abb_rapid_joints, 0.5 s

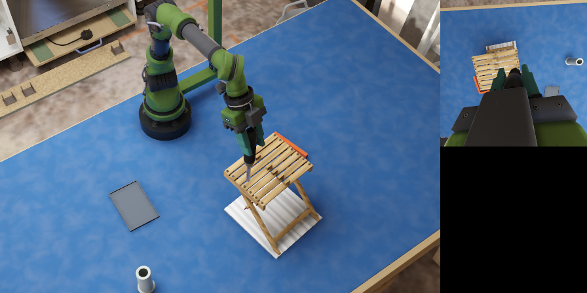R joints 17 9 17 73 -27 90 -35, 461 -8 391, 39 4 -92, 14 -99 2, 32. Camera 1139 -574 1605, -48 33 -81, 57 82 0
MoveAbsJ [16.9,8.8,17.2,73.0,-27.1,90.1,-35.2], vmax, fine, tool0;
g_MoveTo 32.3;

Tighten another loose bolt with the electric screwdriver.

MoveAbsJ [17.1,8.9,17.2,73.6,-26.6,89.5,-35.2], vmax, fine, tool0;
g_MoveTo 0.5;
